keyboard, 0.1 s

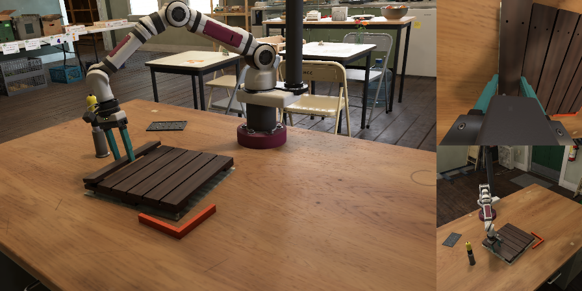R -309 452 1036, 17 98 -10, 85 -19 -49, 47. Camera 506, -3 38 92, 100 7 0

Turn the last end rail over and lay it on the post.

> f1 x10
